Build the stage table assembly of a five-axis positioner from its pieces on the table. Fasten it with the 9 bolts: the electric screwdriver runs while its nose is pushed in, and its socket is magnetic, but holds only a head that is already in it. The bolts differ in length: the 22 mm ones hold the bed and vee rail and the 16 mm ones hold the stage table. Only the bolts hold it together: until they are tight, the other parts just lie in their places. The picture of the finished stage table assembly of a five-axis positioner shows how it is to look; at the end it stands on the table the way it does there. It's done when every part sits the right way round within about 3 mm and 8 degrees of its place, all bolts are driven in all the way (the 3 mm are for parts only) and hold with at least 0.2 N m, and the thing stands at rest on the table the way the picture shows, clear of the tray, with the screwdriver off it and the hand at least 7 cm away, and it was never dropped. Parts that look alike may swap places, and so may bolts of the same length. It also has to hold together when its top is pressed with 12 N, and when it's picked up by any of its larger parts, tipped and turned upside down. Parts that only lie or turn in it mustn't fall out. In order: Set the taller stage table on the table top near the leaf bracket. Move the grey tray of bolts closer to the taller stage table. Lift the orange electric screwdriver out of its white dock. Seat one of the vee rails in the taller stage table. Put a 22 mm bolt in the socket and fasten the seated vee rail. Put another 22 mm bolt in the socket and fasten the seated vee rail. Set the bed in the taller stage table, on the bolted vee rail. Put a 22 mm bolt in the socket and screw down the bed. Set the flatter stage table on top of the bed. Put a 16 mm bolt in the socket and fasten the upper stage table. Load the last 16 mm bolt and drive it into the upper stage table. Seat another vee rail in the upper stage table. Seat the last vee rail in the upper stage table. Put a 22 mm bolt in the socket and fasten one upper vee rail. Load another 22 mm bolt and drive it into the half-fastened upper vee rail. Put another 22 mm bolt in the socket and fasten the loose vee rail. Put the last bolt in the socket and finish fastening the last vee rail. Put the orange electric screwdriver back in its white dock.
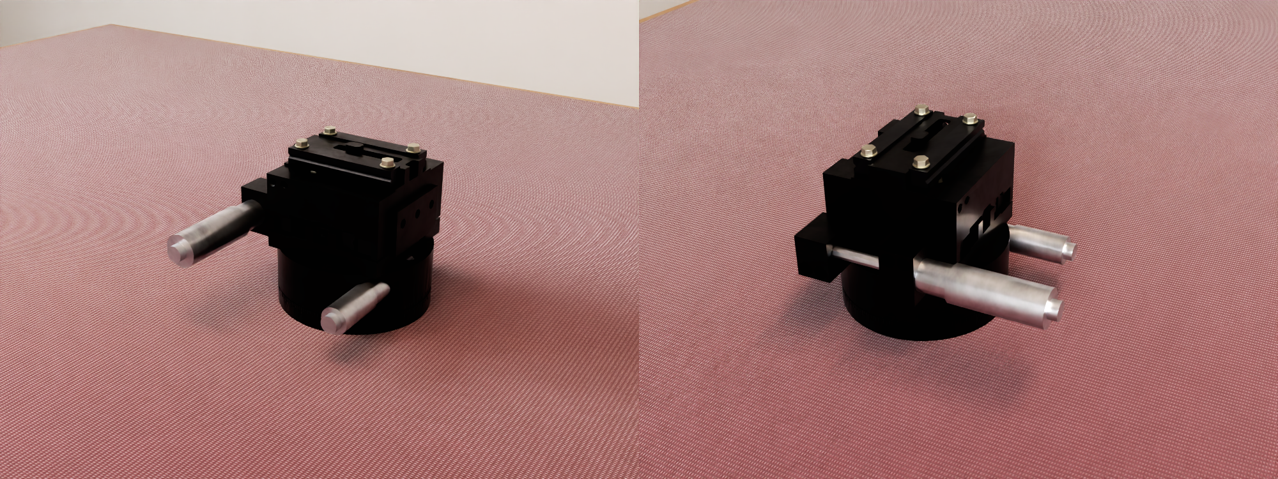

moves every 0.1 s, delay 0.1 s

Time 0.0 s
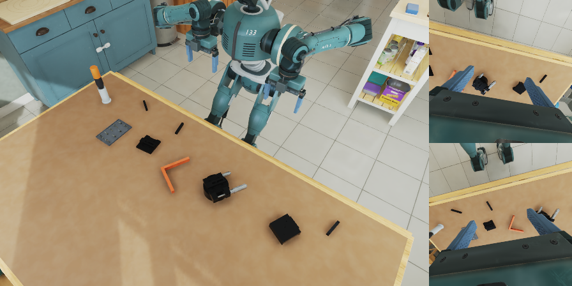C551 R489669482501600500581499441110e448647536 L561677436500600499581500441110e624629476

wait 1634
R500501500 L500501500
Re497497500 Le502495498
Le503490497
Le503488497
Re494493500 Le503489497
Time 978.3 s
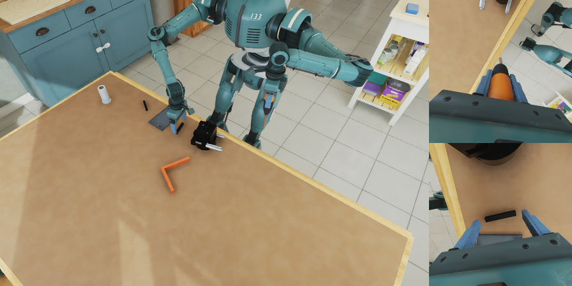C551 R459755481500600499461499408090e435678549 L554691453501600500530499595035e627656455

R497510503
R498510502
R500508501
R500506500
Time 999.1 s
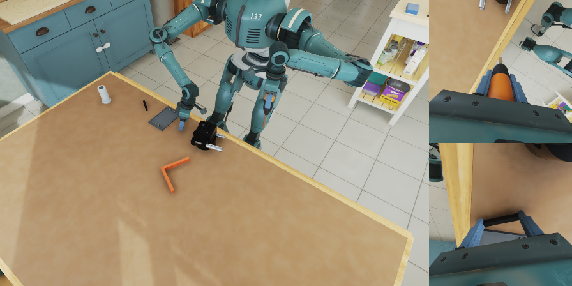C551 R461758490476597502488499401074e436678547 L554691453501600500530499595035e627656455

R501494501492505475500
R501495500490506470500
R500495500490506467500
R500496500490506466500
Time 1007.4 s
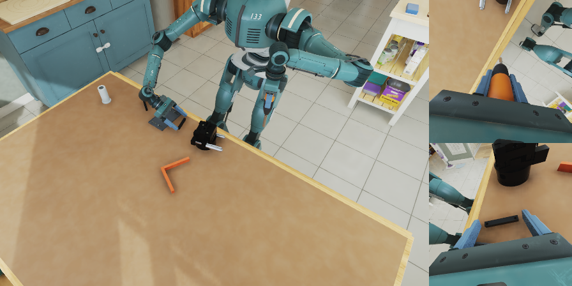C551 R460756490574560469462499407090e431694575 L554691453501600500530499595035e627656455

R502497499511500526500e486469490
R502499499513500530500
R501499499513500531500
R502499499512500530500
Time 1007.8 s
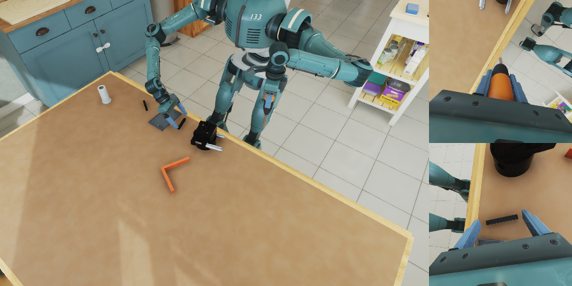C551 R461755490543588482463499407090e427681568 L554691453501600500530499595035e627656454

R501499500510501525500
R501499500508501519500
R500499500506500513500
R501499500504500509500
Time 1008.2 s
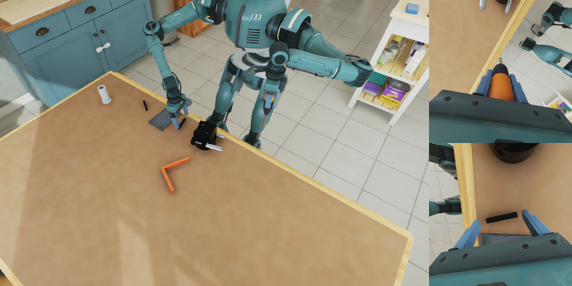C551 R461755490513599494462499407090e429676559 L554691453501600500530499595035e627656454

R500500500503500507500
R500500500502500505500
R500500500501500503500
hold
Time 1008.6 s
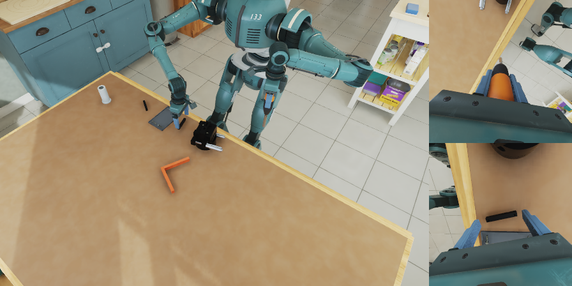C551 R461755489501600499463499407090e431675554 L554691453501600500530499595035e627656454

hold
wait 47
R500501500
R500506500
R500510500
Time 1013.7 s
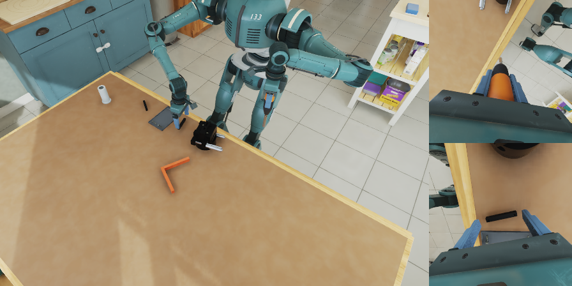C551 R461755489501600499463499407090e431675554 L554691453501600500530499595035e627656455

R500511500
R500509499500500501500
R500507500
R500504500
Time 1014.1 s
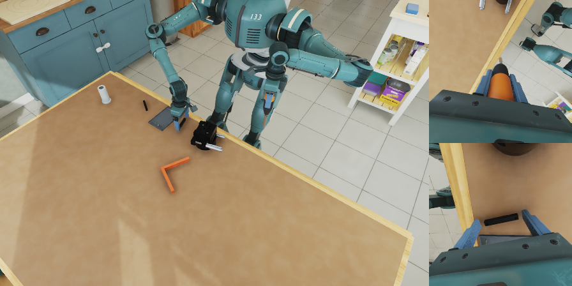C551 R461759489500600499463499407090e432677553 L554691453501600500530499595035e627656455

R500503500
hold
R500501500
R500500500500500500460
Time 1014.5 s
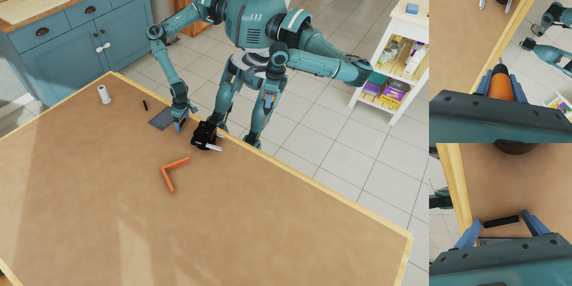C551 R462761489500600499463499407090e433678553 L554691453501600500530499595035e627656455

R500500500500500500460
R500500500500500500460
R500500500500500500460
R500500500500500500460
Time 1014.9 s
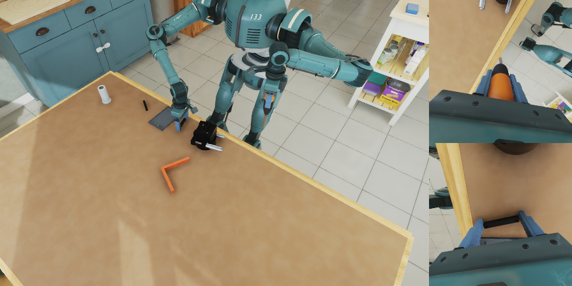C551 R462761489500600499463499407075e433678553 L554691453501600500530499595035e627656455

R500500500500500500490
R500500500500500500490
R500500500500500500490
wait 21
R500497500
R501489500
R501479500
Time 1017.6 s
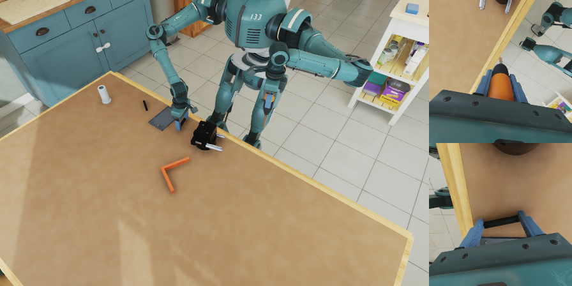C551 R462760489500600499463499407074e433678553 L554691453501600500530499595035e627656455

R501470501
R504464498
R511463491
R519468483
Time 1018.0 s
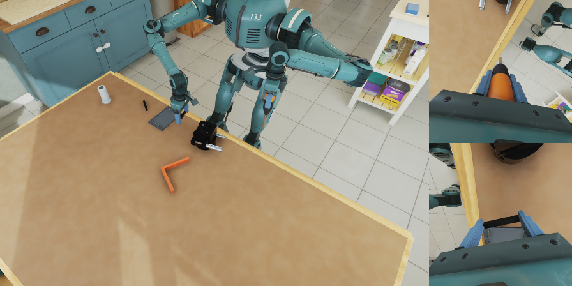C551 R464744488500600499463499407074e431670552 L554691453501600500530499595035e627656455

R528475475
R533481470
R535484469500499500500
R536485469
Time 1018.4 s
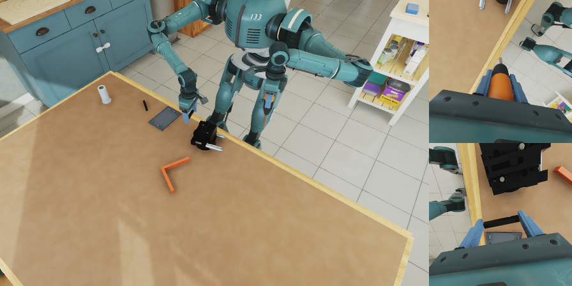C551 R476736477500600499463499407074e437668543 L554691453501600500530499595035e627656455

R537486469
R536488470
R531492474
R523496479
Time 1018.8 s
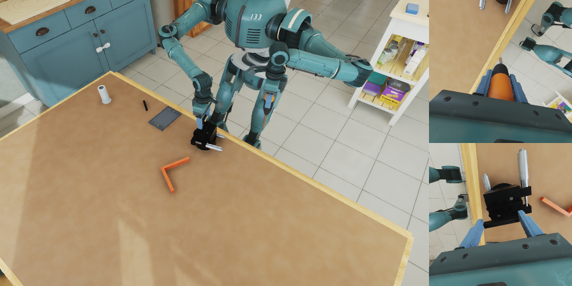C551 R491730464500600500463500407074e451666529 L554691453501600500530499595035e627656454

R515502487
R508506494
R503507498499500500500
R500506500
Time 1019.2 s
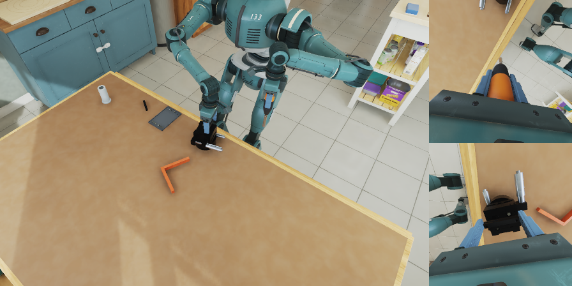C551 R497732459500600499464499407074e460667524 L554691453501600500530499595035e627656455

R500504501
R499502500
R499501500
hold
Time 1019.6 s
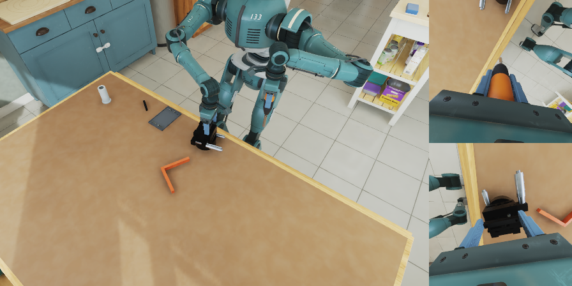C551 R497733459500600499463499407074e460667524 L554691453501600500530499595035e627656455

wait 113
R500503500
R499506500
R499507500
R499506500
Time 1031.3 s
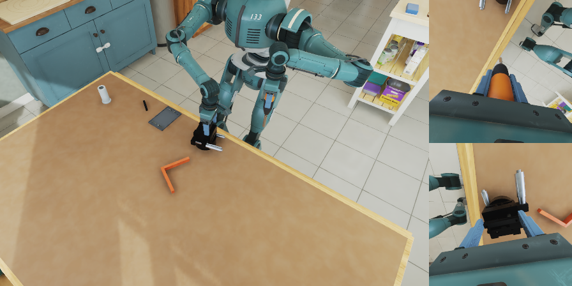C551 R497735459500600499463499407074e460668524 L554691453501600500530499595035e627656455

R500505500
R500504500
R500503500500500501500
R499504501
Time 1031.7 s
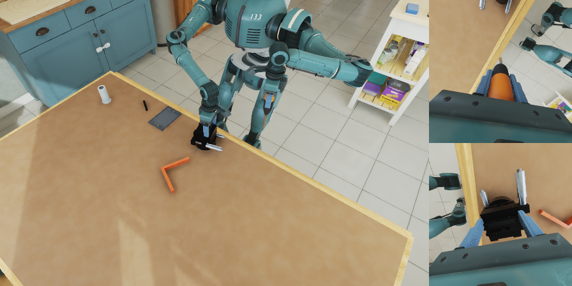C551 R497737459500600499463499407074e460669524 L554691453501600500530499595035e627656455

L500499500
hold
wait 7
R499503502
hold
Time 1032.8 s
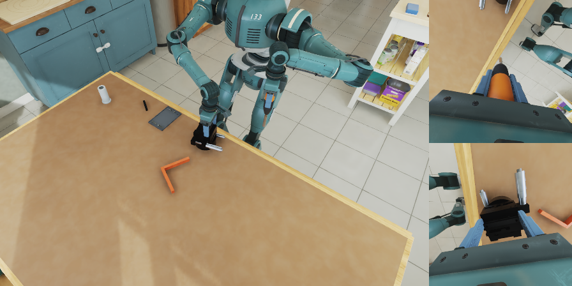C551 R497737459499600498464498407074e460669524 L554690453501600500530500595035e627656455

hold
R499501500
hold
R500501499
R501501500 L500499500
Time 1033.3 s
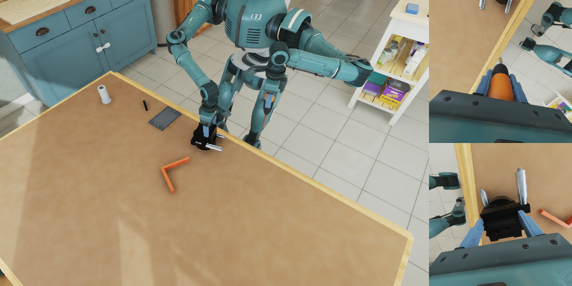C551 R496737460499600499463498407074e460669524 L554690453501600500530500595035e627656455

hold
R501501501
R501502501
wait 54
R500502500
hold
hold
hold
hold
hold
hold
hold
hold
hold
hold
hold
hold
hold
hold
hold
hold
hold
hold
hold
hold
hold
hold
hold
hold
hold
hold
hold
hold
hold
hold
hold
hold
hold
hold
hold
hold
hold
hold
hold
hold
hold
hold
hold
hold
hold
hold
hold
hold
R500502500500500500514
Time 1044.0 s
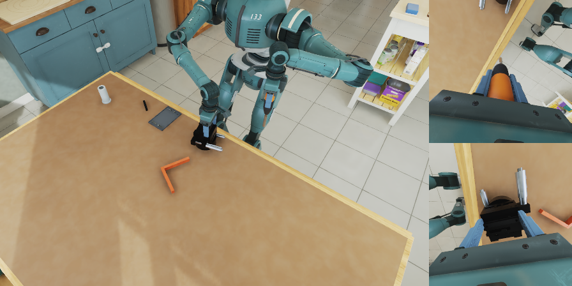C551 R496737460499600499463498407074e460669524 L554690453501600500530500595035e627656455

hold
hold
R500501501
R501497501
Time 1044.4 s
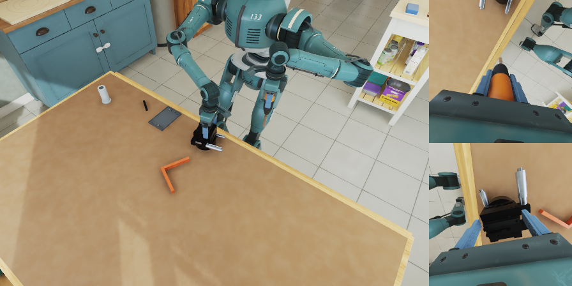C551 R496738460499600499463498407088e460670524 L554691453501600500530499595035e627656455

R500489500
R498481501500502499500
R492477505500506499500
R482480511501513499500
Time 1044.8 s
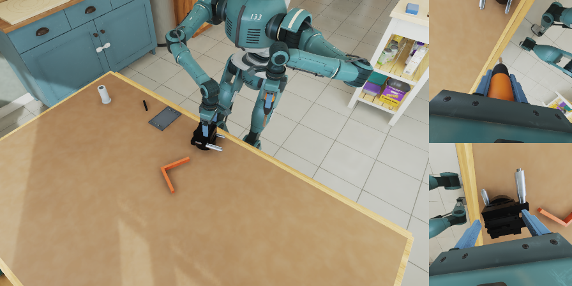C551 R496734460499600499462498407088e459667524 L554690453501600500530499595035e627656455

R470489521502522498500
R462496528502530497500
R459499531503533497500
R459500532504534497500
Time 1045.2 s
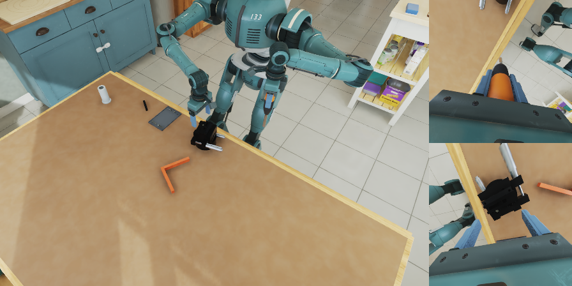C551 R485728468502600500436501423088e447665532 L554691453501600500530499595035e627656455

R460499532504534497500
R460499531504533498500
R459501530504533498500
R458502530505533498500
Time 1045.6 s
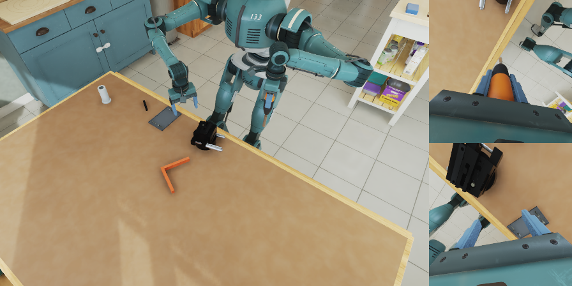C551 R465727483508600503405508471088e430665552 L554690453501600500530499595035e627656455

R457502531505533498500
R457501531505533498500
R457500531506533498500
R457499531507533499504
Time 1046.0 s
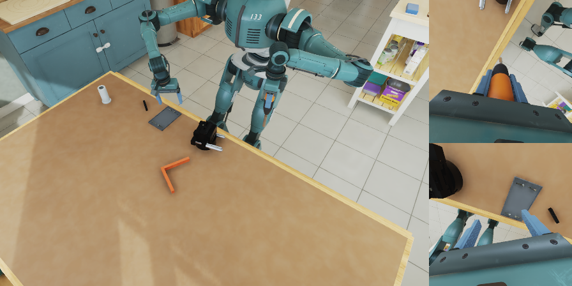C551 R446728496513599505403512522088e423665568 L554691453501600500530499595035e627656455

R458499531507533499500e492494530
R458500532507533499500
R458500531508533499497
R459503529508532499500
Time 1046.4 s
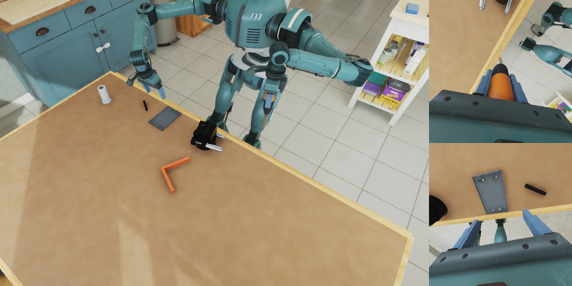C551 R429728508518598507422509562092e420664578 L554690453501600500530500595035e627655455

R461510527508530500500
R467520524507525500500
R478532516504516500500
R489538508502509500500
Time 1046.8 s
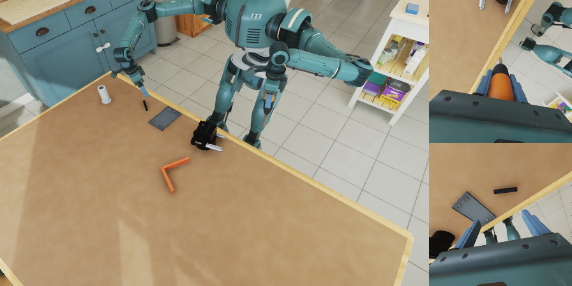C551 R411734520523597510460501592089e420667586 L554691453501600500530499595035e627655455

R497538503
R500533500
R501524499
R501516500
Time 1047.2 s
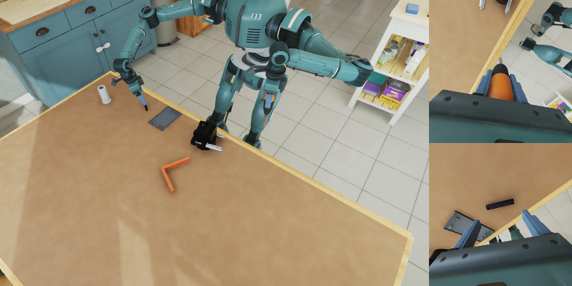C551 R409748521524597510465499594089e421671584 L554691453501600500530499595035e627655455

R500510500
R500507500
R500505500
R500503500
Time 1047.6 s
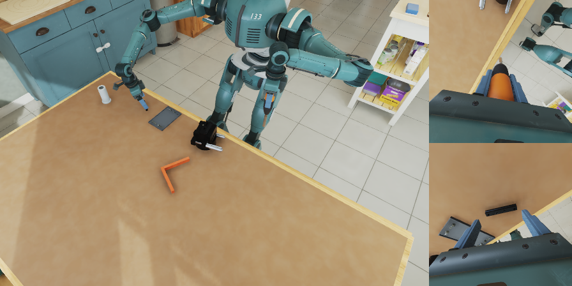C551 R410754521524597510465499594089e421674582 L554690453501600500530499595035e627655455

hold
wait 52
R500501500
R498504501
R496508501
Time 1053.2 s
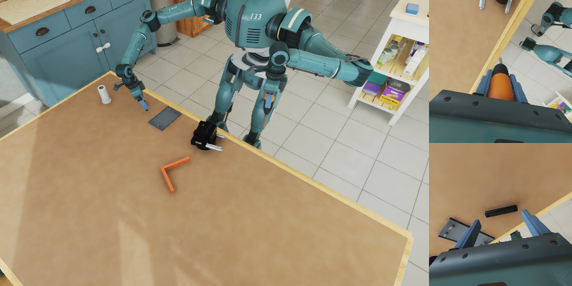C551 R410754521524597509465499594089e422674582 L554691453501600500530499595035e627655455

R497510501
R498509501
R499507500
R499505500
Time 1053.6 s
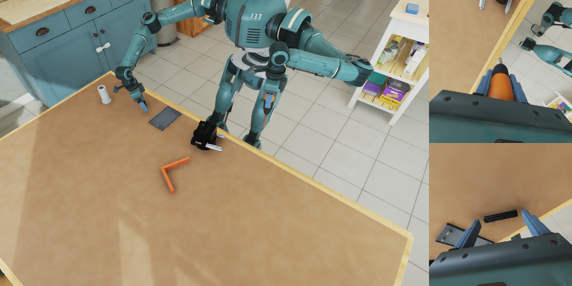C551 R408758522524597510465499594089e422676581 L554691453501600500530499595035e627655455

R500504500
R500503500
hold
hold
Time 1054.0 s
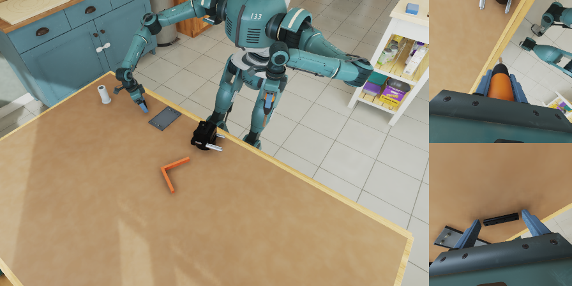C551 R408760521524597509465500593089e423677580 L554691453501600500530499595035e627655455

R500500500500500500460
R500500500500500500460
R500500500500500500460
R500500501500500500460
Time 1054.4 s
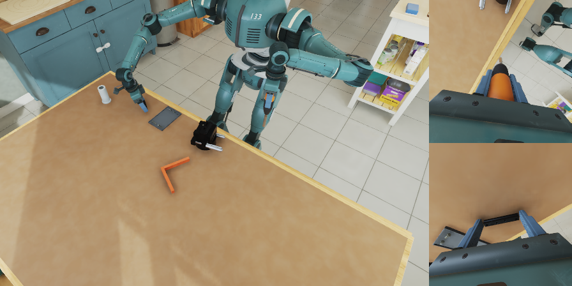C551 R408760521524597510465499593075e423677580 L554691453501600500530499595035e627655455

R500500500500500500490
R500500500500500500490
R500500500500500500490
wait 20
R500497500
R500490501
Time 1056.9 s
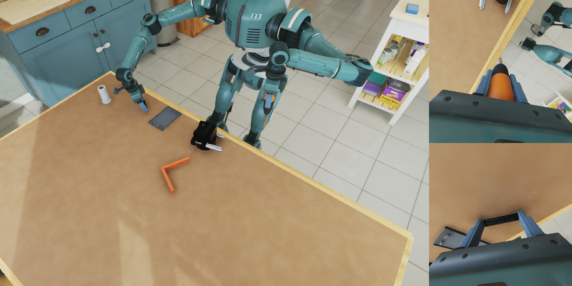C551 R408760521524597510464499593074e423677580 L554691453501600500530499595035e627655455

R501484500497498501500
R503483499491492502500
R505487498484485503500
R507493498478480504500
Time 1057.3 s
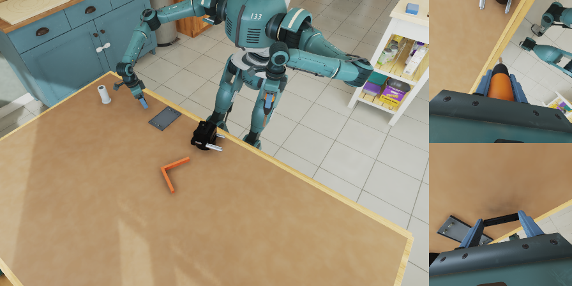C551 R409754521521598502457507590074e421674585 L554691453501600500530499595035e627655455

R508497498475477506500e500494538
R508498497474476507500
R509499497474476508500
R509499498474477510500
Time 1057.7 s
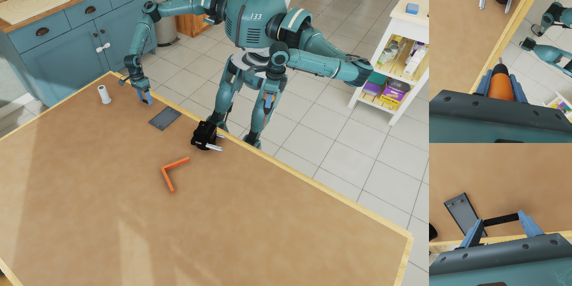C551 R413752520516595472428530562074e421672601 L554691453501600500530499595035e627655455

R508499498475478513500
R508499498475479516500
R508499498476480517500
R508499498478482517500
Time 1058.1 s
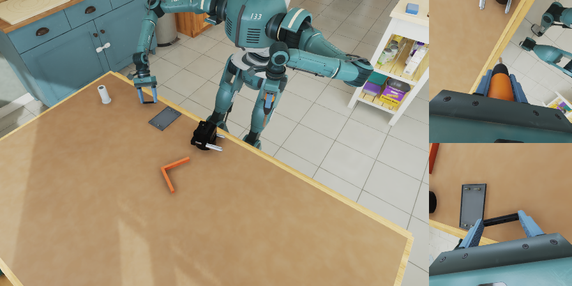C551 R417752519511579440405527518074e425672616 L554691453501600500530499595035e627655455

R507499497479484516500
R506500498482486514500
R504501499485489513500
R503502500489492510500
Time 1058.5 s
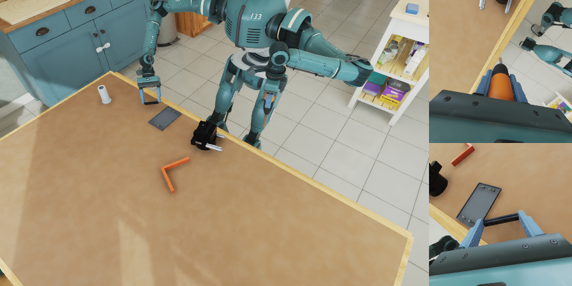C551 R420752518510564424401509495074e427675621 L554691453501600500530499595035e627655455

R502503500492494507500
R502504499
R501505500498498502500
R500504500499499501500
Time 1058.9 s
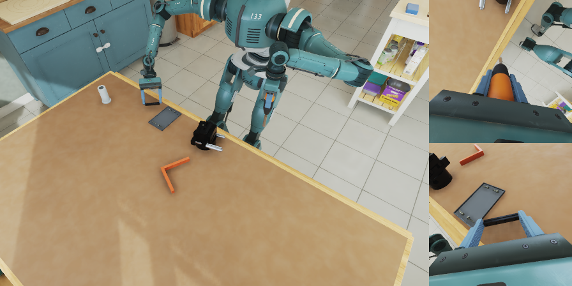C551 R420753518510557419401500487074e430680624 L554691453501600500530499595035e627655455

hold
R500501500
hold
hold
hold
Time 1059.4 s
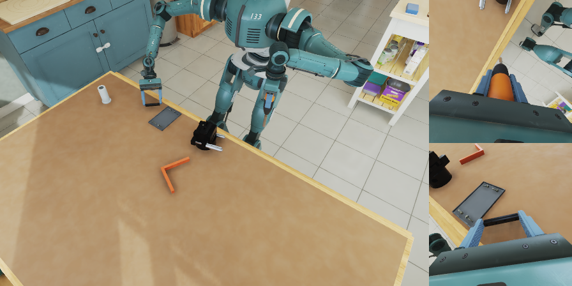C551 R420755518511557419401499487074e431682624 L554691453501600500530499595035e627655455

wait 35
R500502500
R500506500
R501509500
R501508500
R500506499
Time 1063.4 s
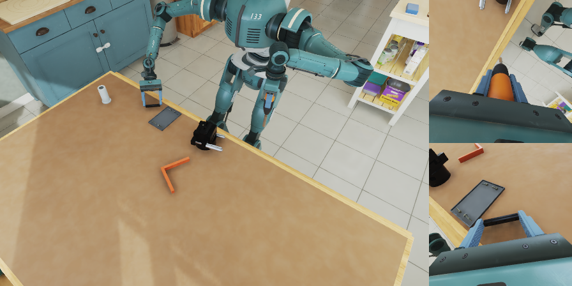C551 R420757518511557419401499487074e431684623 L554691453501600500530499595035e627655455

R499504500
R500502500500500500516
hold
hold
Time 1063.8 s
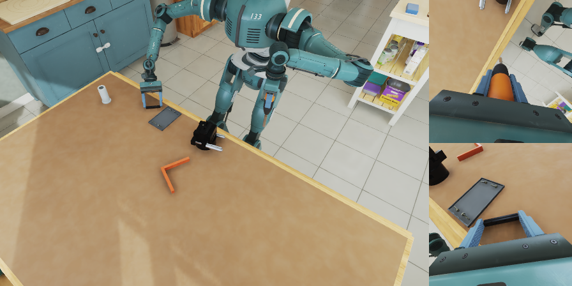C551 R420759518511557419401500487074e432685623 L554690453501600500530499595035e627655455

hold
hold
hold
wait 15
R500498501
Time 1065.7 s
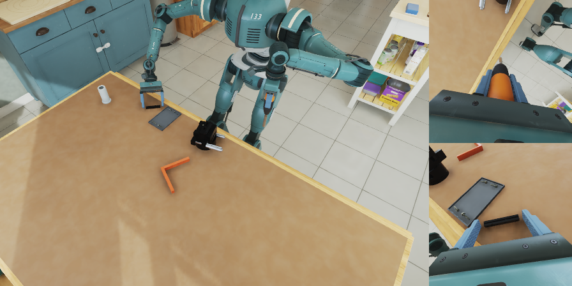C551 R420759518511557419401499487090e432685623 L554691453501600500530499595035e627655455

R500491503502500500500
R500487504506500501500
R500491502511500501500e489478495
R501497500514500501500
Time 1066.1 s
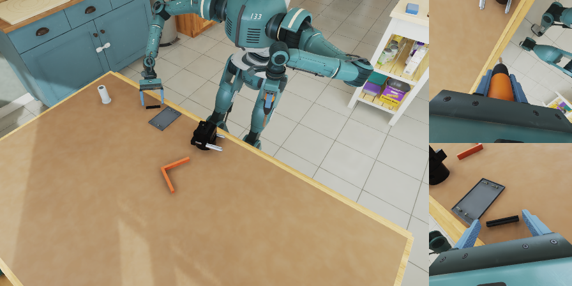C551 R421755519510564424401500486090e429678622 L554691453501600500530500595035e627656455

R501499500516500502500
R500499500520500503500
R500501499529500504500
R498501498536501505500
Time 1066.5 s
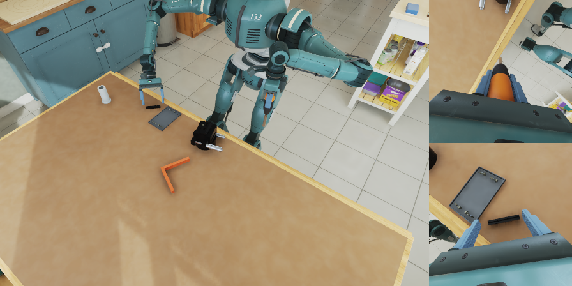C551 R421755519508581443401500486090e426674617 L554690453501600500530500595035e627656455

R497499498539501506500
R499499499538500505500
R501499499534500504500
R502498499527500504500
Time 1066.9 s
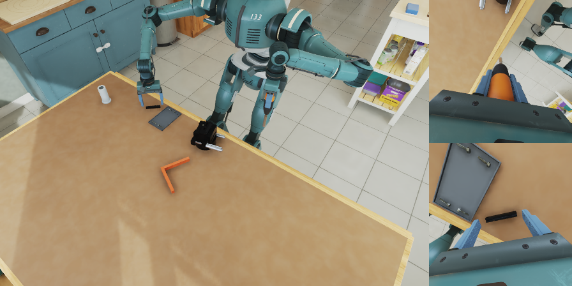C551 R420755518500600494401499486090e421676596 L554690453501600500530500595035e627656455

R501499499520500503500
R501499500513500501500
R501500500508500501500
R500500500505500501500
